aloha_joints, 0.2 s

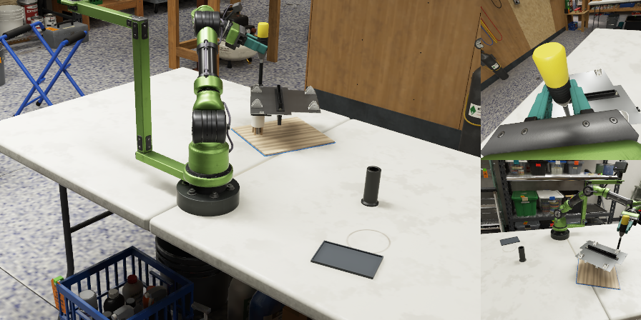R joints -45 43 2 62 -102 109 -109, 505 234 1042, 59 -70 -41, -76 -65 0, 35. Camera -1131 -1054 1618, 69 58 -43, 65 -76 3
[-0.780, 0.750, 0.034, 1.080, -1.772, 1.898, -1.898, 0.37]

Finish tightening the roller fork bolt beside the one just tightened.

[-0.754, 0.763, 0.079, 1.100, -1.803, 1.901, -1.863, 0.26]
